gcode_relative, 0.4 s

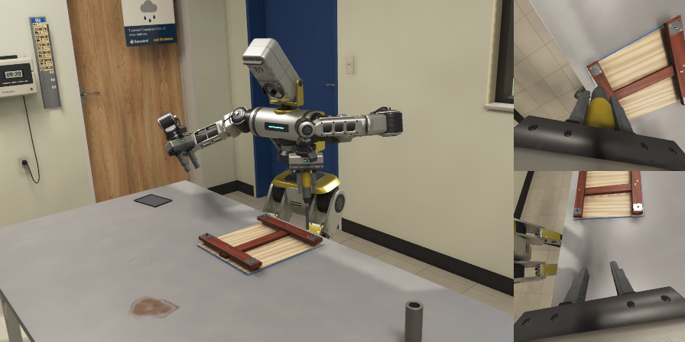R 379 -221 963, 0 58 -82, 100 0 0, 40. L 367 311 958, 0 0 -100, 58 -81 0, 34. Base. Camera 1758 1256 1529, -74 -61 -29, -63 78 -5

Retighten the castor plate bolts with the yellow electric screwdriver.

T2 G91 G1 X12.4 Y8.2 Z-10.2 A0.0 B0.0 C0.0 S0.0
